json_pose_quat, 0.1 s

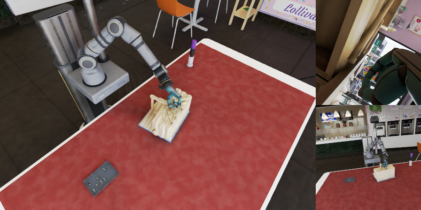R 595 124 174, 46 -80 -39, 86 50 -1, 0, tips 15 34 90, 16 44 91, 6 36 59. Base. Camera 921 -368 946, -41 46 -79, 74 67 1
{"arm": {"position": [0.595, 0.124, 0.174], "rotation": [0.477, 0.414, 0.724, -0.277], "gripper": 0.000, "thumb": [0.015, 0.034, 0.090], "index": [0.016, 0.044, 0.091], "middle": [0.006, 0.036, 0.059]}, "base": [0.000, 0.000, 0.000]}

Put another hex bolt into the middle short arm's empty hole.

{"arm": {"position": [0.594, 0.126, 0.169], "rotation": [0.496, 0.407, 0.711, -0.287], "thumb": [0.015, 0.035, 0.089], "index": [0.016, 0.043, 0.091], "middle": [0.006, 0.036, 0.058]}}
